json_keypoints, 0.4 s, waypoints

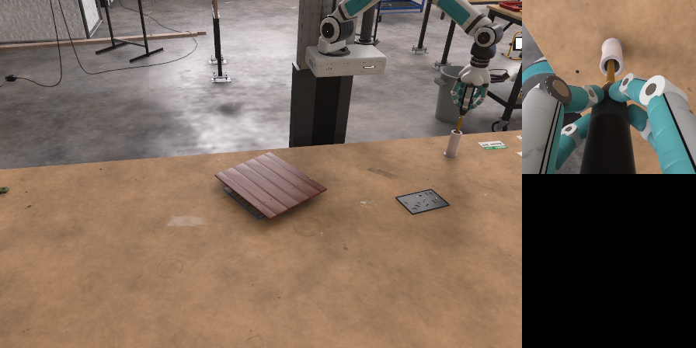R 569 359 223, -4 -2 -100, 26 -97 1, 27, tips 0 -21 146, 19 -12 146, 17 14 146, -7 20 145, -20 0 145. Base. Camera 1864 -585 864, -82 11 -56, 14 99 0
{"arm": {"points": [573.7, 360.7, 342.8, 563.0, 381.3, 222.8, 575.1, 336.1, 223.1], "thumb": [0.0, -21.4, 146.1], "index": [18.7, -11.7, 146.3], "middle": [16.6, 14.3, 145.9], "ring": [-7.0, 19.6, 145.1], "little": [-20.4, -0.3, 145.2]}, "base": [0.0, 0.0, 0.000]}

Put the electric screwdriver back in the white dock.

{"arm": {"points": [574.8, 361.8, 291.6, 566.2, 375.5, 171.6, 574.5, 344.4, 171.8], "thumb": [0.0, 3.4, 131.2], "index": [-13.5, 3.0, 121.8], "middle": [-7.4, -10.0, 123.0], "ring": [7.7, -8.5, 123.2], "little": [11.6, 1.7, 123.2]}, "base": [-0.1, -0.1, 0.000]}
